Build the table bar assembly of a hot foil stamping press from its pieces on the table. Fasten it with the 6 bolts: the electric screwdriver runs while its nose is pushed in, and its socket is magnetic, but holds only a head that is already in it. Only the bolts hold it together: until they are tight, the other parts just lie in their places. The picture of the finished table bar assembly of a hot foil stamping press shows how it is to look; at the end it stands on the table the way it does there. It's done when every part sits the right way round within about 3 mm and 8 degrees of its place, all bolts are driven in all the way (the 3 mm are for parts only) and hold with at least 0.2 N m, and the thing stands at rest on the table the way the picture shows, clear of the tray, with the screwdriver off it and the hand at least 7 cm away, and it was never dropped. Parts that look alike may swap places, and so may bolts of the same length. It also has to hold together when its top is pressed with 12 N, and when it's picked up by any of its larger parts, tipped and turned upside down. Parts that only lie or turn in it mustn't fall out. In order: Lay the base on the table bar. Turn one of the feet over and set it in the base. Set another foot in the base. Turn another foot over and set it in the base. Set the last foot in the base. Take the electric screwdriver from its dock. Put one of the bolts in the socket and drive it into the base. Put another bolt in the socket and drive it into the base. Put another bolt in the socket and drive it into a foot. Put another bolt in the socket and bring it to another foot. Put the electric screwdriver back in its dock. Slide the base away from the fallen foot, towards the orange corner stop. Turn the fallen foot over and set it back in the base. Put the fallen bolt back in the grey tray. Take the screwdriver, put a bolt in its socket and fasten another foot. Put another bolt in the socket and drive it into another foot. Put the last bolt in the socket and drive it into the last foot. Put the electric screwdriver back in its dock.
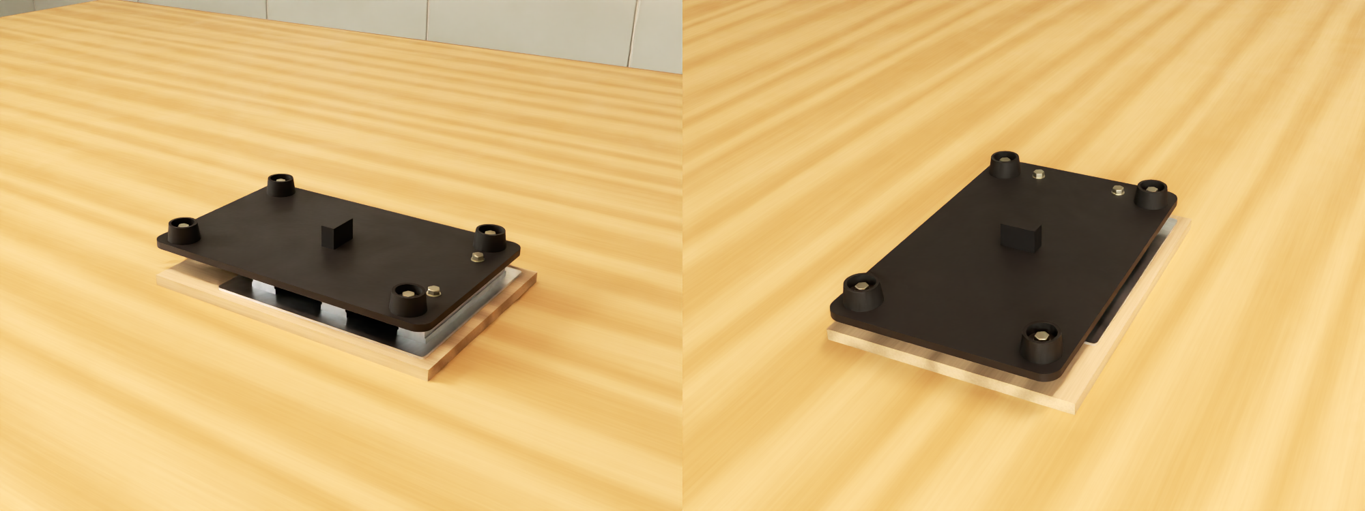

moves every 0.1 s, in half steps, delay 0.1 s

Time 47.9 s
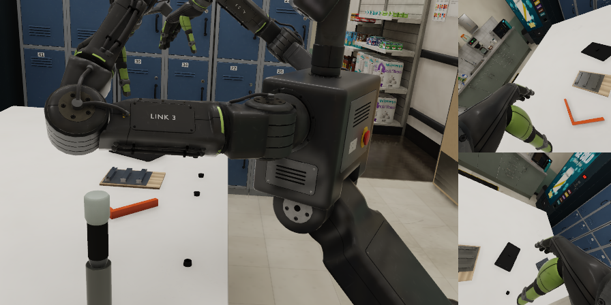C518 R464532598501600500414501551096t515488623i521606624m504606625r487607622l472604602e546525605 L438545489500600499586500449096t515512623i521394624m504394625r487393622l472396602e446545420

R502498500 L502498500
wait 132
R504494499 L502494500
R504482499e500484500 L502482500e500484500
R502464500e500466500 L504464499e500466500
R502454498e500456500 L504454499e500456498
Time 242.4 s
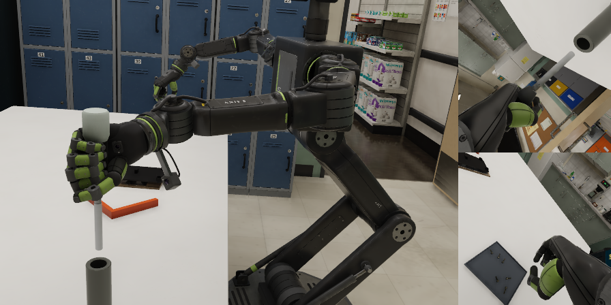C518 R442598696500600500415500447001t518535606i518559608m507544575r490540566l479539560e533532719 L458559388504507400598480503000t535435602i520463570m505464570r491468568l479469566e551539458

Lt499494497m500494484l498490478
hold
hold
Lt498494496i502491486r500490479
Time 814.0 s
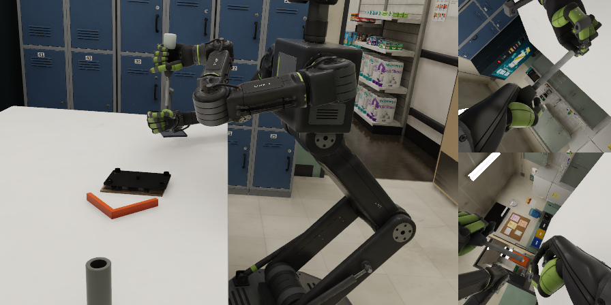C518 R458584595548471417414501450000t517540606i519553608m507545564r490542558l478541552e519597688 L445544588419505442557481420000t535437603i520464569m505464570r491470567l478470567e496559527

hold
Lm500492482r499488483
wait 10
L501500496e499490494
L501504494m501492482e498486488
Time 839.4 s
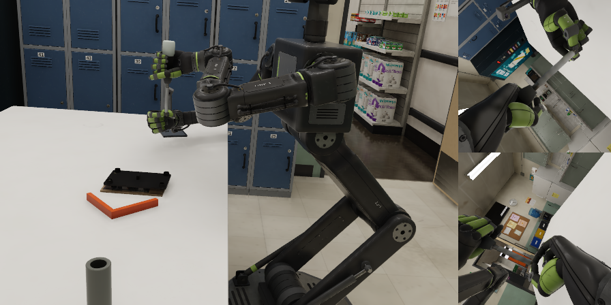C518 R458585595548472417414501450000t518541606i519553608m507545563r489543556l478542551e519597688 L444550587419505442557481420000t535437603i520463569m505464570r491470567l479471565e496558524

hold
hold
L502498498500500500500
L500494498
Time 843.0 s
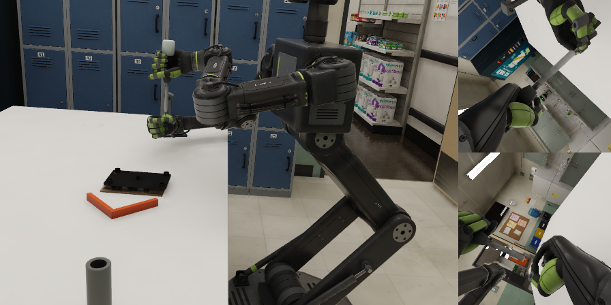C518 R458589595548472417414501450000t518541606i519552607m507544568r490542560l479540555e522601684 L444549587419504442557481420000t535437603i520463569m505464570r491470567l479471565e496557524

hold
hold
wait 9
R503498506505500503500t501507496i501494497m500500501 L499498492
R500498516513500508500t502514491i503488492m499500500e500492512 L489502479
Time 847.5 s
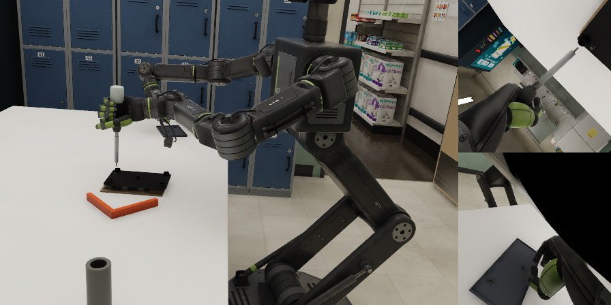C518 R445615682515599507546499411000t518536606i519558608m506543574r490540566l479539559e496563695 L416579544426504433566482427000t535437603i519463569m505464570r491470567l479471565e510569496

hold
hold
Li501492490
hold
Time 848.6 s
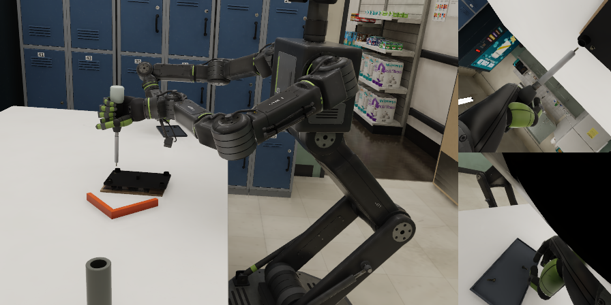C518 R445615682515598508546500411000t518536606i519558608m506543574r490540566l479539559e496563695 L416579544426504433566482427000t535437603i520463569m505464570r491470566l479471565e510569496

Ll498489481
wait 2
L504500499r499488483
L506504499l499488481
L506508499
L504508499
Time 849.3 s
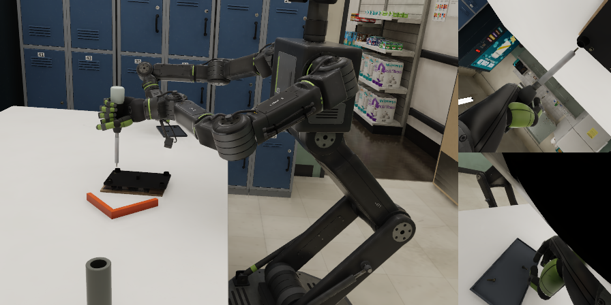C518 R445615682515598508546500411000t518536606i519558608m506543574r490540566l479539559e496563695 L417579544426504433566482427000t535437603i520463569m505464570r491470566l478471565e510570496

L502504500i502492490
L502502500
L502502500
hold
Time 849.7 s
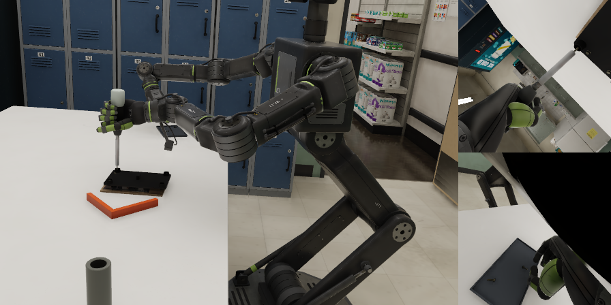C518 R445615682515598508546500411000t518536606i519558608m506543574r490540566l479539559e496563695 L417581544426505433566482427000t536437603i520463569m505464570r491470566l478471565e510571496

hold
Ll499488481
Li501492490
hold
L504498497
Lr499488483
Li500492490
L502496500
hold
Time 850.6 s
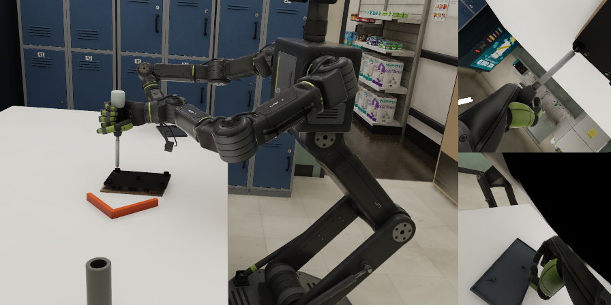C518 R445615682515598508546500411000t518536606i519558608m506543574r490540566l479539559e496563695 L417582544426505433566482427000t535437603i520463569m505464570r491470566l479471565e511571496

hold
L502498500
L504498497
L503498495
L503498495
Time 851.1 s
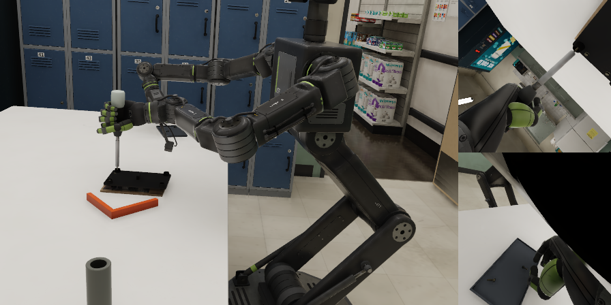C518 R445615682515598508546500411000t518536606i519558608m506543574r490540566l479539559e496563695 L417582544426505433566482427000t535437603i520463569m505464570r491470566l479471565e511571496

L506498497m501492483
Li501492489
L506498501
L504498501
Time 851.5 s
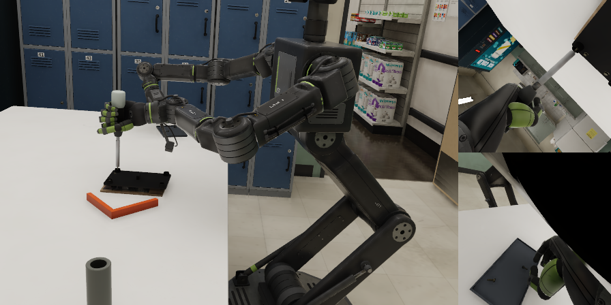C518 R445615682515598508546500411000t518536606i519558608m506543574r490540566l479539559e496563695 L417582544426505433566483427000t535437603i520463569m506464570r491470566l479471565e511571496

L501498504
L498498502
L498498500l499488482
R502498498 L499498496
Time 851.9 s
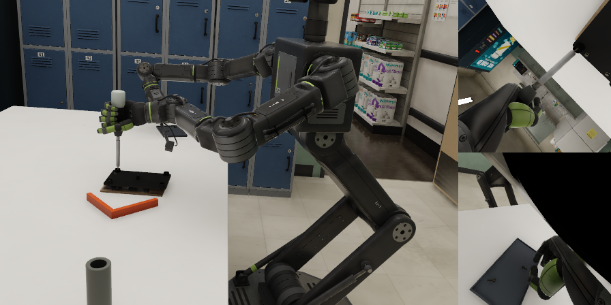C518 R445615682515598508546500411000t518536606i519558608m506543574r490540566l479539559e496563695 L417582544426505433565482427000t535437603i520463569m506464570r491470566l479471565e510571497

L501496494
L503496493
L505496493500498502500m500492482
L508496497
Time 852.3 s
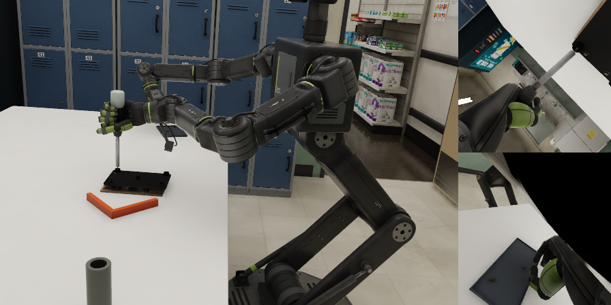C518 R445615682515598508546500411000t518536606i519558608m506543574r490540566l479539559e496563695 L417582544426505433565482427000t535437603i520463569m506464570r491470566l479471565e511571496

L508496501
L504496501
L498496502
Ll499488483
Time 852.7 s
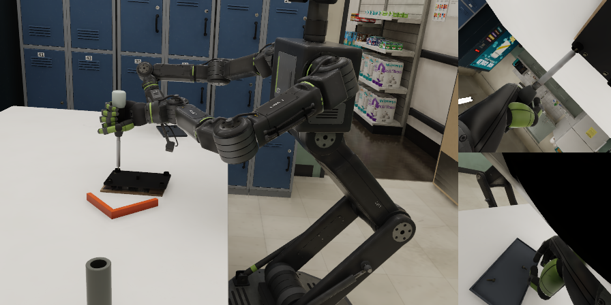C518 R445615682515598508546500411000t518536606i519558608m506543574r490540566l479539559e496563695 L418582544427504432566482427000t535437603i520463569m506464570r491470566l479471565e511572496

Li502492490
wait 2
Ll498488483
hold
Li501492490
Lr498488484
L502498500
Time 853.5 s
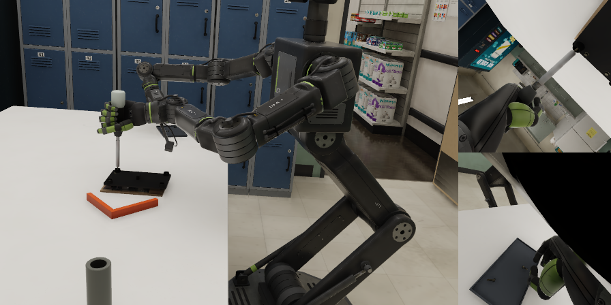C518 R445615682515598508546500411000t518536606i519558608m506543574r490540566l479539559e496563695 L417582544426504432566482427000t536437603i520463569m506464570r491470566l479471565e511572497

L502500498
L504500497
L504500497i500492489r499488484
L504500499
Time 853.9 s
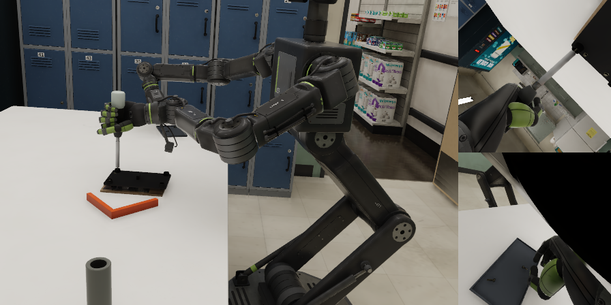C518 R445615682515598508546500411000t518536606i519558608m506543574r490540566l479539559e496563695 L417582544426504432566482427000t536437603i520463569m506464570r491470566l479471564e511572497

Lm500492482
L502498500
L500500500
L502500498l499487484
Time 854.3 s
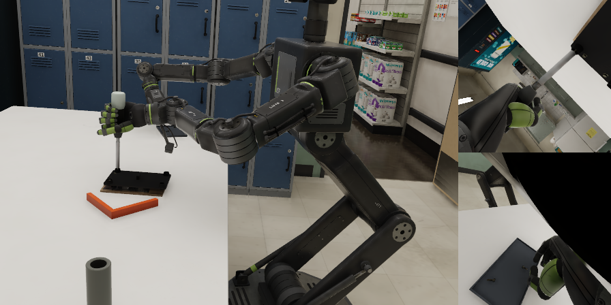C518 R445615682515598508546500411000t518536606i519558608m506543574r490540566l479539559e496563695 L417583544426504432566482427000t535437603i520463569m505464570r491470566l479471564e511572497

L504500497
hold
Li501492489
hold
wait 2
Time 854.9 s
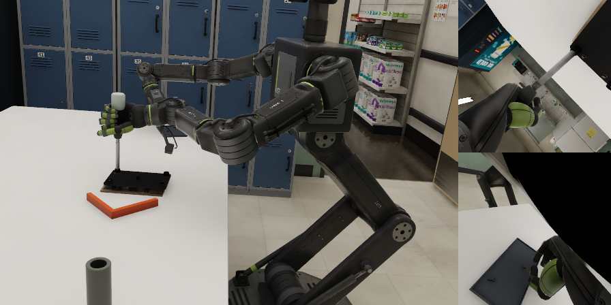C518 R445615682515598508546500411000t518536606i519558608m506543574r490540566l479539559e496563695 L417584544426504432566482427000t535437603i520463569m505464570r491469566l479471565e511572497

Le523562523
hold
L504500497
hold
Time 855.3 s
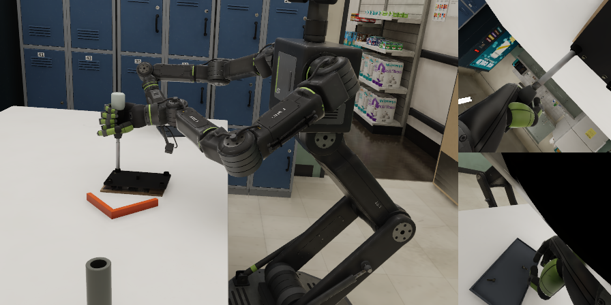C518 R445615682515598508546500411000t518536606i519558608m506543574r490540566l479539559e496563695 L417584544427505432566482427000t535437603i520463569m505464570r491469566l479471565e514580500

Li502492489
hold
Ll498488483
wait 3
L500498498
Li501492490
hold
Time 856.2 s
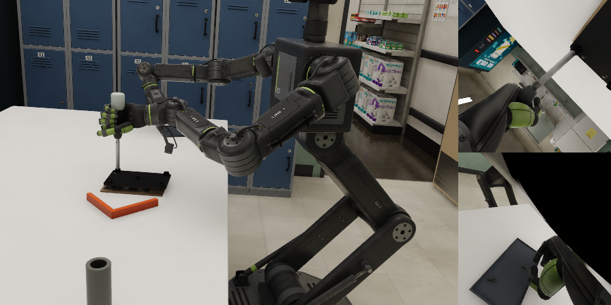C518 R445615682515598508546500411000t518536606i519558608m506543574r490540566l479539559e496563695 L417584544426505432566482427000t536437603i520463569m505464570r491469566l479471565e514580500

L502498498
L503498495
L506498497
hold
L504496501
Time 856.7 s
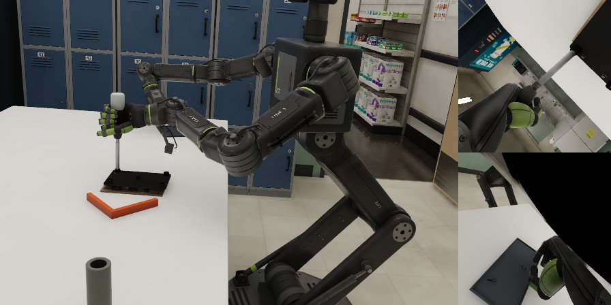C518 R445615682515598508546500411000t518536606i519558608m506543574r490540566l479539559e496563695 L417584544427505432566482427000t536437603i520463569m505464570r491469566l478471565e514580499

L503498504
L501498504
L498498500i500492489
L497496496
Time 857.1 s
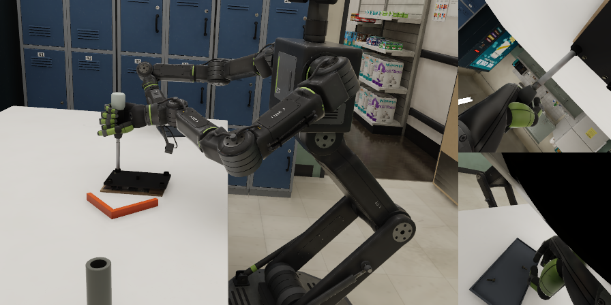C518 R445615682515598508546500411000t518536606i519558608m506543574r490540566l479539559e496563695 L417584545426505432566482427000t536437603i520463569m505464570r491469566l478471565e514580500

L501496494
Li501492489
L503496493
L505498495t499498499
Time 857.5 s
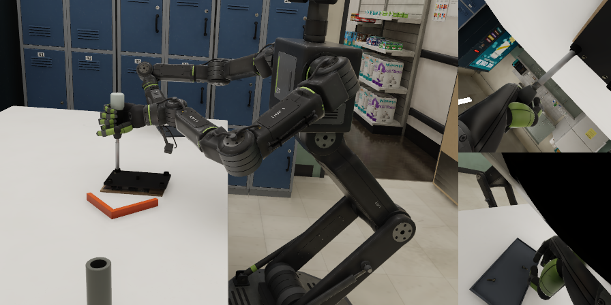C518 R445615682515598508546500411000t518536606i519558608m506543574r490540566l479539559e496563695 L417584544426505432566482427000t535437603i519463569m505464570r491469566l478471565e514580500

L504498499
hold
Lm500492483
hold
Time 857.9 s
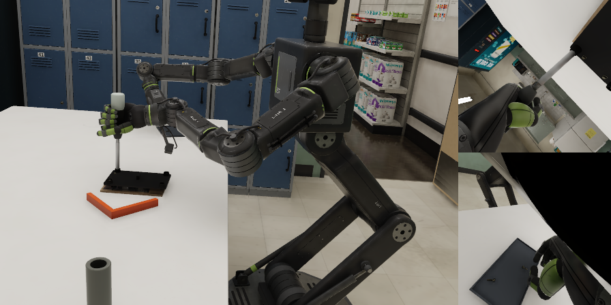C518 R445615682515598508546500411000t518536606i519558608m506543574r490540566l479539559e496563695 L417584544427505432566483427000t535437603i520463569m505464570r491469566l478471565e514580500

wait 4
Li502492489e533570544
hold
Ll499488483
Lm501492483
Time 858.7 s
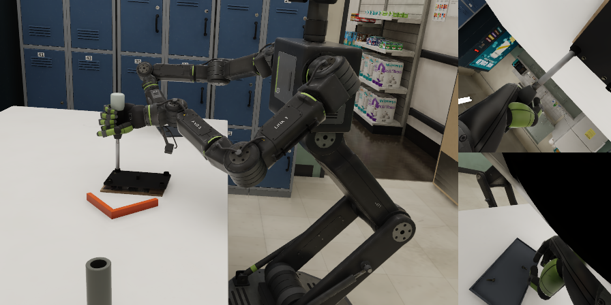C518 R445615682515598508546500411000t518536606i519558608m506543574r490540566l479539559e496563695 L417584544427506432566483427000t535437603i520463569m505464570r491469566l478471565e518589505

hold
hold
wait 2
Li501492489
hold
